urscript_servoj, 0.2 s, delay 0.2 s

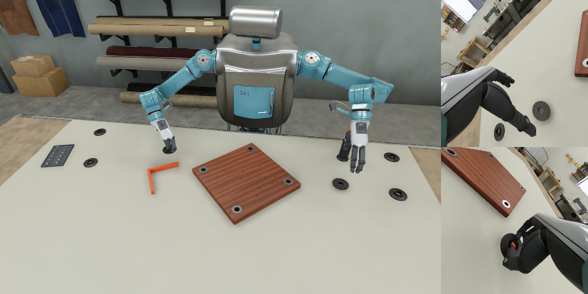R joints 38 53 -6 112 72 -85 -15, 517 -321 825, -1 -1 -100, 75 66 -2, 12, tips 18 28 107, 18 66 107, 6 45 63. L joints 70 69 -39 112 61 -82 39, 565 375 902, 0 0 -100, -100 -8 0, 96, tips 15 12 123, 21 -106 124, 4 -106 125. Torso joints 162. Base. Camera 1351 72 1550, -76 -16 -63, -18 98 -3
servoj([0.6634, 0.9172, -0.1075, 1.9584, 1.2542, -1.4847, -0.2552]) # right
rq_move(223) # right
set_thumb([0.018, 0.028, 0.107]) # right
set_index([0.018, 0.066, 0.107]) # right
set_middle([0.006, 0.045, 0.063]) # right
servoj([1.2276, 1.1977, -0.6837, 1.9492, 1.0643, -1.4273, 0.6805]) # left
rq_move(0) # left
set_thumb([0.015, 0.012, 0.123]) # left
set_index([0.021, -0.106, 0.124]) # left
set_middle([0.004, -0.106, 0.125]) # left
set_torso([0.162])
set_base([0.000, 0.000, 0.0000])

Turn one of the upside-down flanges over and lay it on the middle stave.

servoj([0.7889, 0.7703, -0.2753, 2.0457, 1.0362, -1.5392, 0.0226]) # right
rq_move(255) # right
set_thumb([0.018, 0.034, 0.105]) # right
set_index([0.018, 0.061, 0.105]) # right
servoj([1.2283, 1.2008, -0.6808, 1.9516, 1.0681, -1.4270, 0.6825]) # left
set_torso([0.161])
